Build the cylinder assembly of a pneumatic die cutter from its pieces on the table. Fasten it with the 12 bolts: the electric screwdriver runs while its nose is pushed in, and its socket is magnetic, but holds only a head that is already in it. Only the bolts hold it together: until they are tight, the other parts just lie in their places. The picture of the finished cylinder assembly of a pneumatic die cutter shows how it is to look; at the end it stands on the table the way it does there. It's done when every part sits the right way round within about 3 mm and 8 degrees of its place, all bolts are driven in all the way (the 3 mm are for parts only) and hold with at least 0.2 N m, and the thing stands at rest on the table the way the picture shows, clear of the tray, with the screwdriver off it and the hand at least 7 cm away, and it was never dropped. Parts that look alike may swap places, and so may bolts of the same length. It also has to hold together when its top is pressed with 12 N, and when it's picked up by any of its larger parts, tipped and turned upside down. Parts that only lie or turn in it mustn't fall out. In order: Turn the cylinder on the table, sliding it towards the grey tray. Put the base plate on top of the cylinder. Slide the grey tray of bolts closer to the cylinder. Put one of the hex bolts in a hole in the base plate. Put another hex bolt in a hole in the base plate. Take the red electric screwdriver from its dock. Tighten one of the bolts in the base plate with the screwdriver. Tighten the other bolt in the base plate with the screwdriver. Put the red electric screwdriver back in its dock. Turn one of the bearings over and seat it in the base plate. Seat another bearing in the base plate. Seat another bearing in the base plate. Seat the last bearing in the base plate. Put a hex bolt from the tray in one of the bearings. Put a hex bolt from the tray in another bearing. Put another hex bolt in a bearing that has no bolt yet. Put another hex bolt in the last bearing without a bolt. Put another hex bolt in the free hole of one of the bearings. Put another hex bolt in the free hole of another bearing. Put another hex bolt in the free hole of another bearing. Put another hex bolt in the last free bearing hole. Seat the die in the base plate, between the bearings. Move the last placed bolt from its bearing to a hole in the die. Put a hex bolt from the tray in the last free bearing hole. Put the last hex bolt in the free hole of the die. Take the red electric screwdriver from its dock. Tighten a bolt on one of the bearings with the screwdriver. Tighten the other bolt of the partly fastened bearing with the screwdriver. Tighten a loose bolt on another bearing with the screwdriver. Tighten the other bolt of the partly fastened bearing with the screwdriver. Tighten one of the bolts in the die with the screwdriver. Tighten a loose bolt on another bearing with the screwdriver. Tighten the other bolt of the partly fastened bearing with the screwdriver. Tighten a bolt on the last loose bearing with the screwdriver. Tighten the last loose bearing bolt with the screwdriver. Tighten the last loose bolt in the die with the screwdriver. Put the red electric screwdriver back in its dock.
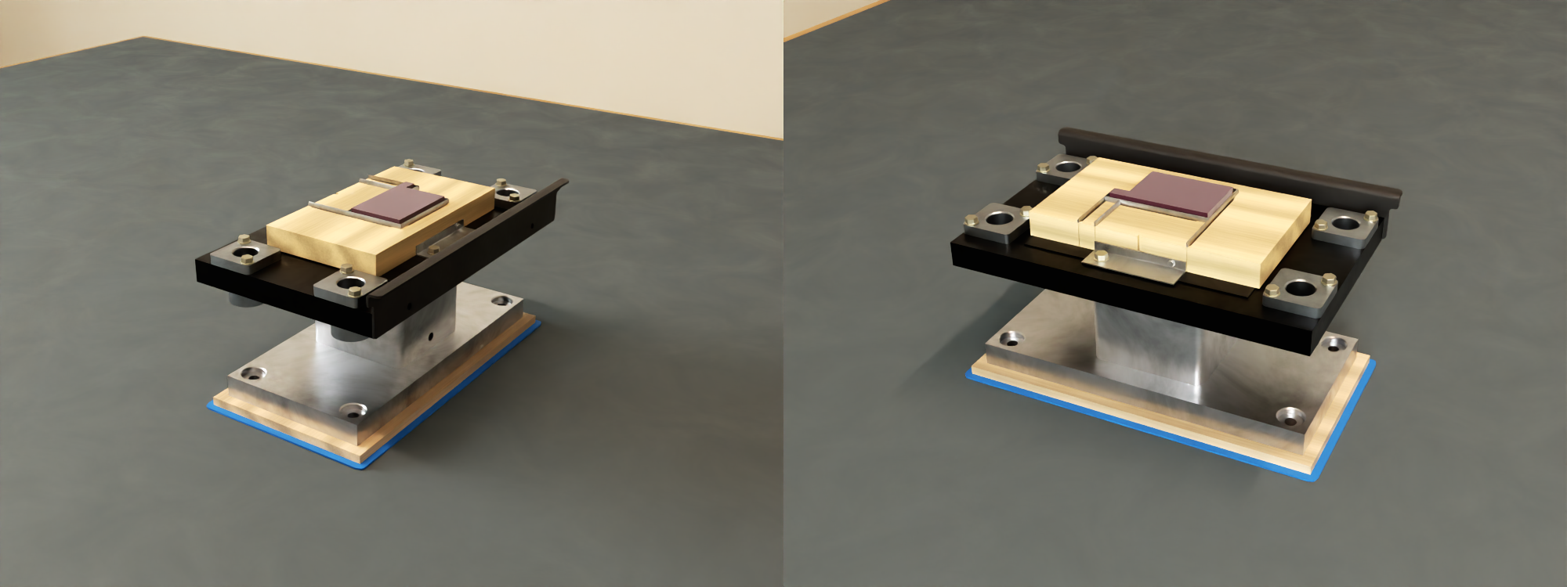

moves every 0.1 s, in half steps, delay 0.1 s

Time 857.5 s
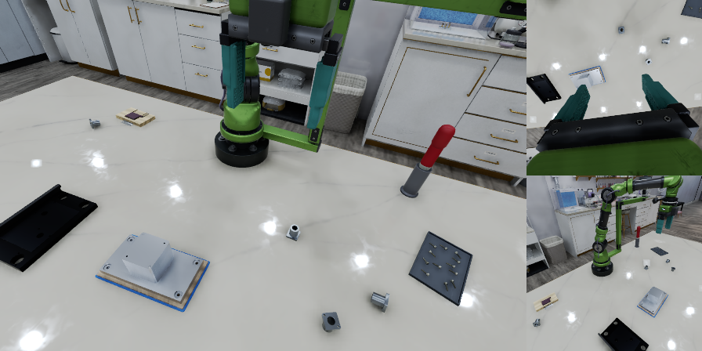C542 R507539322500600500593500462094e494496397

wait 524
R490514498
R475532494500500500496
R457548491500498500500
R445560489
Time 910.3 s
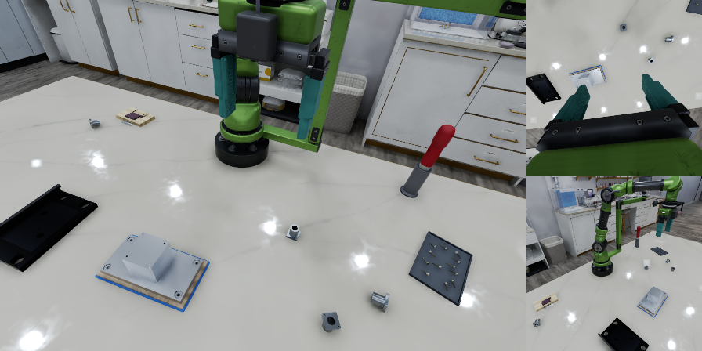C542 R504543321500600500593500462094e493496397

R439568490500498500506
R439574490500496500500
R439576490
R437574489500498500500
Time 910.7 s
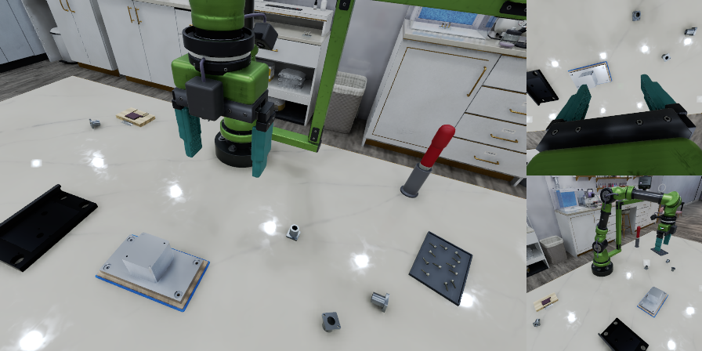C542 R490560318500600501594500465090e491496396

R433572489
R431574488498498502500
R432574492498496502500
R438574497
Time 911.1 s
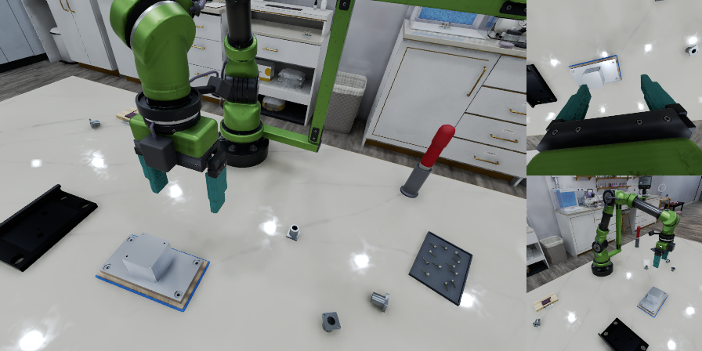C542 R475576316500600500594500466090e489498391

R438574497500498500500
R436574493500498500500
R443566490500498500500
R453554488
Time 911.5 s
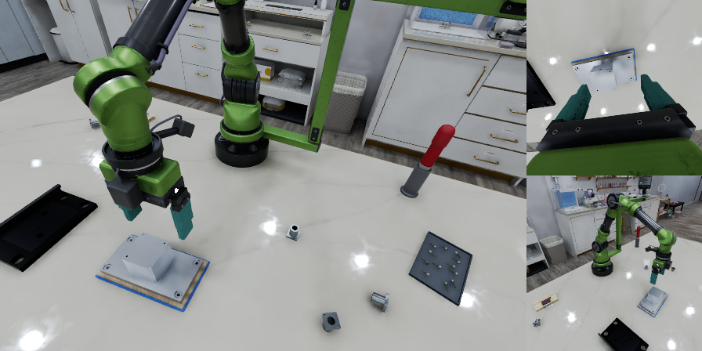C542 R462592315500600501595500468090e484501383

R467538490500498502500
R479524494
R489514496
R494508497
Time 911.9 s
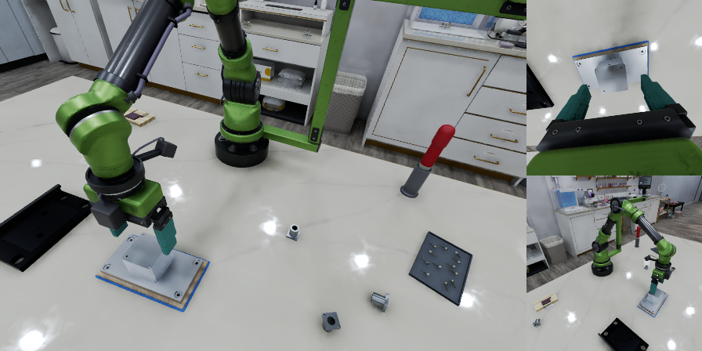C542 R455599313500600501595500469090e481505377

hold
R498500500
hold
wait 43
R500504500
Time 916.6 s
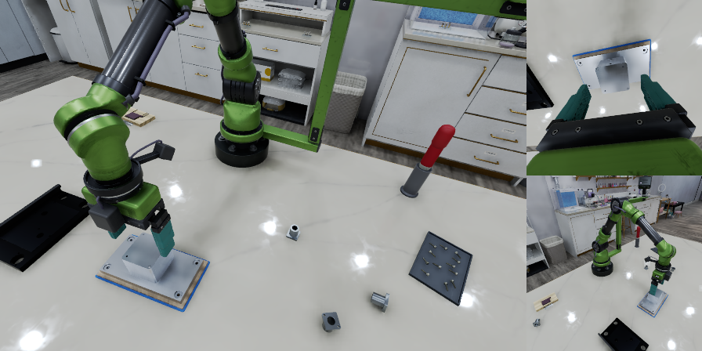C542 R454600313500600500595500469090e480506376

R498522502
R498540502500500498482
R499546504
R501544504
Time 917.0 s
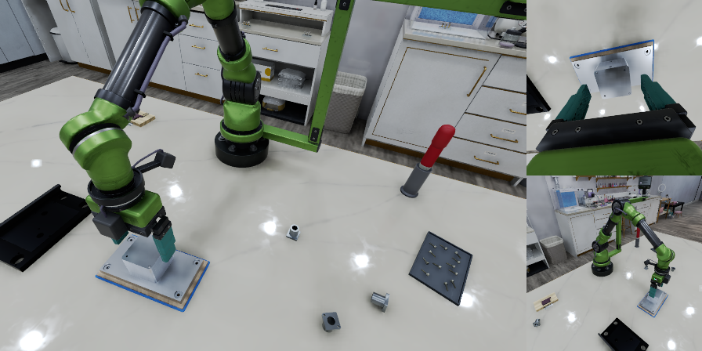C542 R454606313500600501595500469090e479507374

R502534502
R500520498
R498512498
R498506498
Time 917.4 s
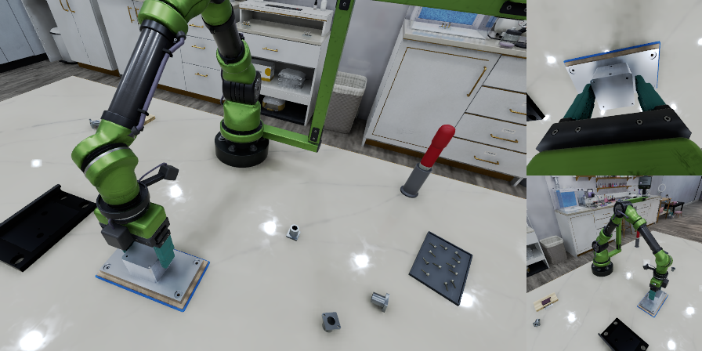C542 R454613313500600501595500469072e478509372

R500504500
R500504500
hold
hold
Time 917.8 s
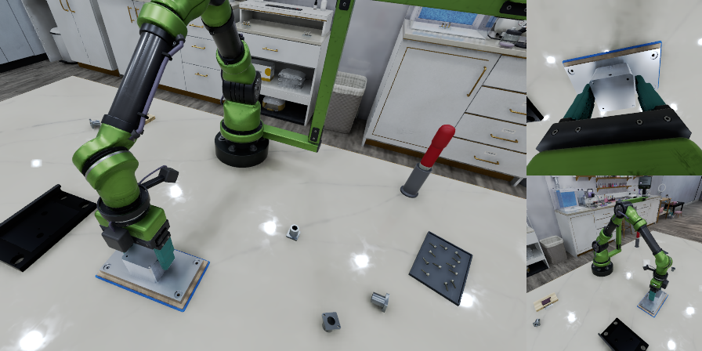C542 R454614313500600501595500469072e478510371

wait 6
R500500500500500500460
R500500500500500500460
R500500500500500500460
hold
hold
hold
hold
hold
R500500500500500500460
R500500500500500500490
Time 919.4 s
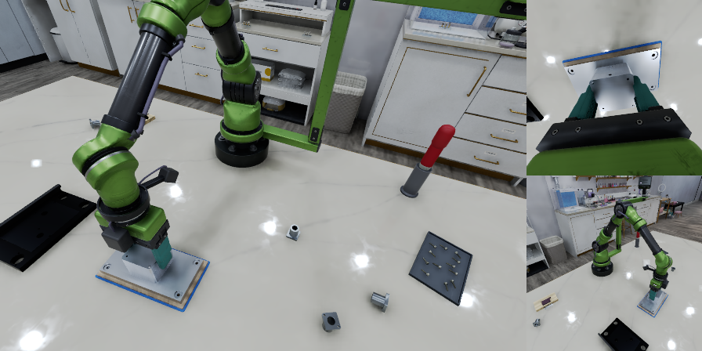C542 R454614313500600500595500469060e478510371

R500500500500500500490
R500500500500500500490
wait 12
R502494500500496500500
R504486501500492500500
R507482505500480500500
R513484508500468500500
R511480508498464502500
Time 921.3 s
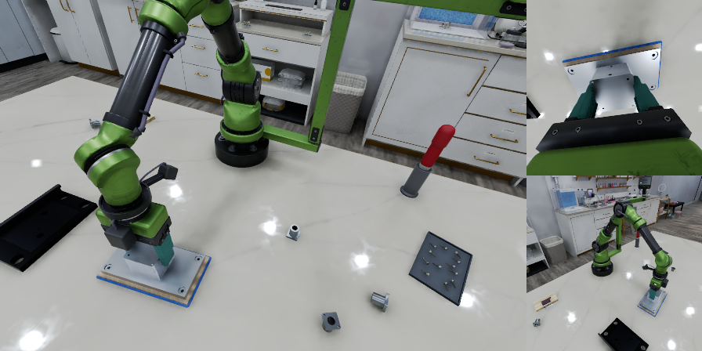C542 R455613314501600501598500478061e478509372

R510482510498464502500
R510488510500466500500
R510494510500466500500
R510494512500466500500
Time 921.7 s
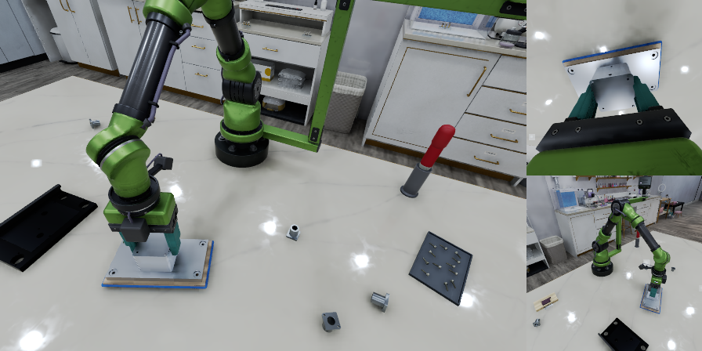C542 R458611316500600501600500505061e478507375

R514494513500464500500
R514494511500464500500
R512494510500466500500
R510492510500466500500
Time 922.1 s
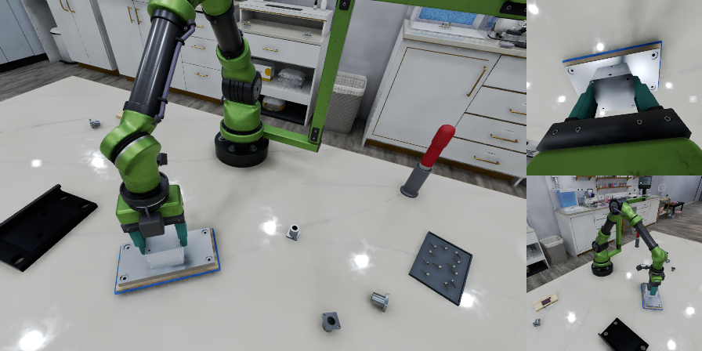C542 R461611319500600500595500532061e478506377

R512492510500466500500
R512492510500466500500
R512494510500464498500
R513492508500464500500
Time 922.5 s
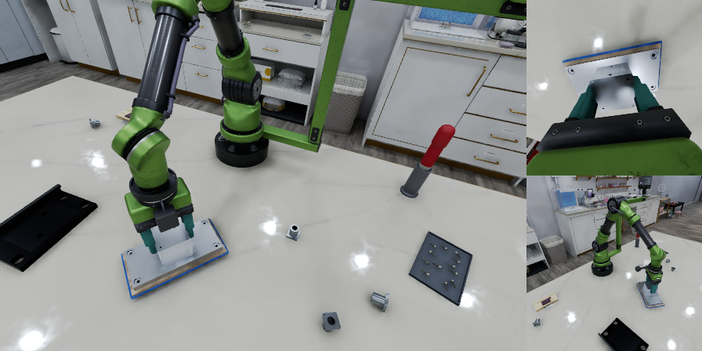C542 R463611321500600500585500553061e477504379

R513492508500466500500
R512494510500466500500
R512494510500464500500
R512494510500464500500
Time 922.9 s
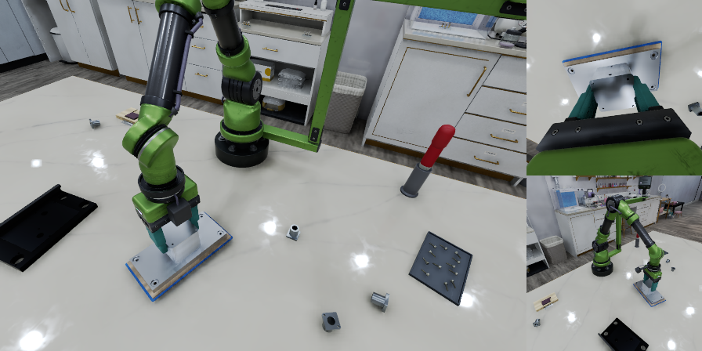C542 R466611324500600500565500576061e477503381

R512492510500466500500
R510492510500470500500
R511492508500474500500
R507496505500482500500
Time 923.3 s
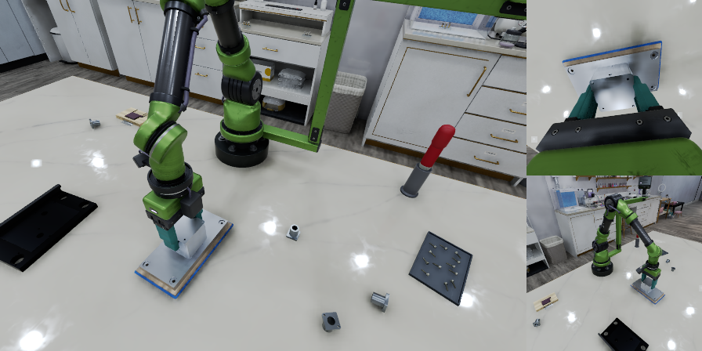C542 R468611326500600501544500590061e477502383

R504502503500490500500
R500504502500494498500
R500502502
R500498502
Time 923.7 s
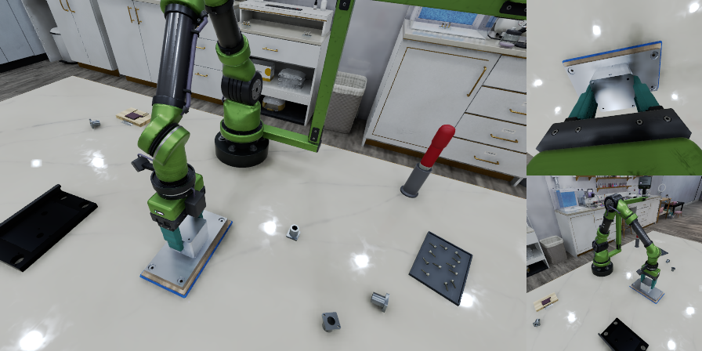C542 R469613326501600501537499593061e477502383

R500496500
hold
hold
R500494500
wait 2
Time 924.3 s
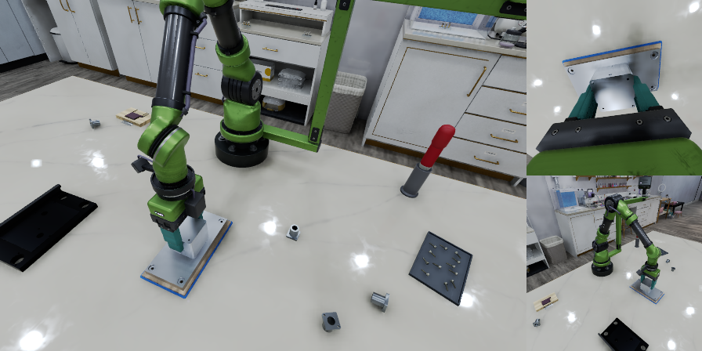C542 R469613326501600501537499593060e476503383

hold
hold
hold
R500500500500500502523
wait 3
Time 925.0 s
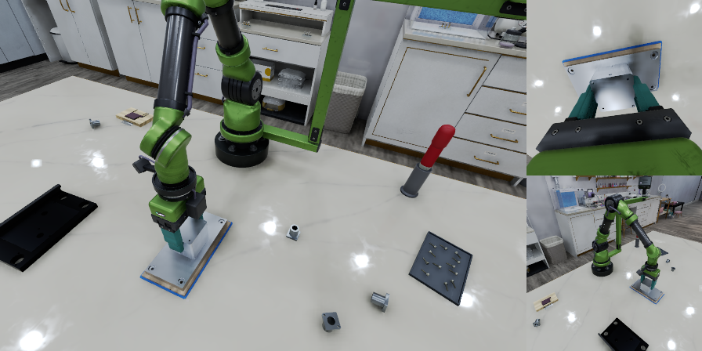C542 R469614326500600500537500593061e477503382

hold
R500500502500500498500
hold
hold
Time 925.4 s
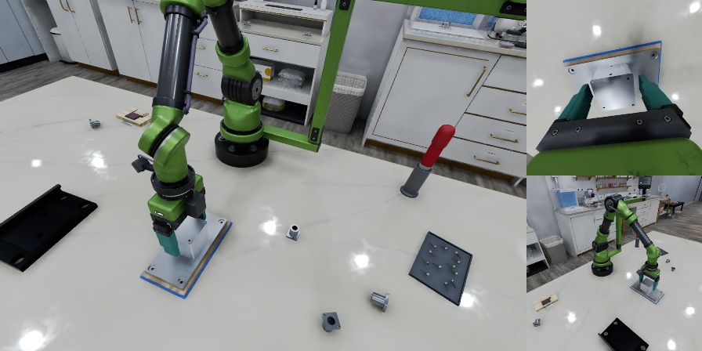C542 R469613326500600500537500593083e477503383

R502502500
hold
hold
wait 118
R500494500
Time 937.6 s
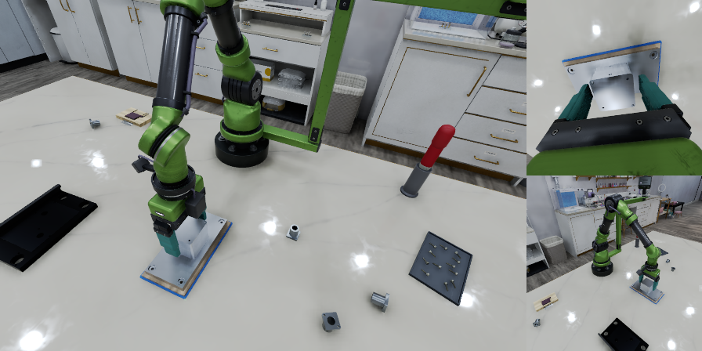C542 R469613326501600500537499593083e477503383

R498474500
R491456503500500502500
R471450515501500506500
R447458527505498509476
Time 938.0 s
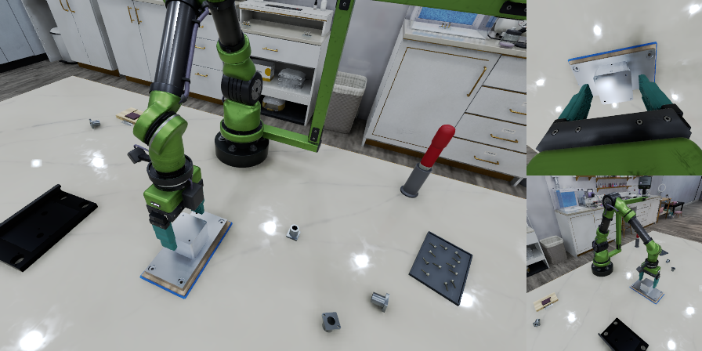C542 R468607327499600500537500593083e478501386

R425480538506498513500
R411502544506496515500
R403512546505496517500
R401514546505496517500
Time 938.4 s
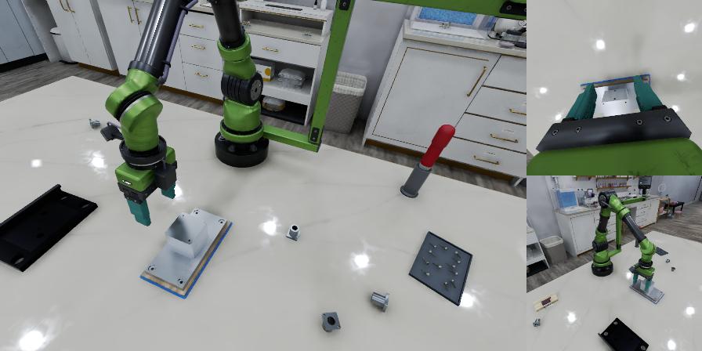C542 R451604336489599504535500594060e478499391

R403516546505498517500
R405518547507498517500
R402516548507496517500
R402512548505496517500
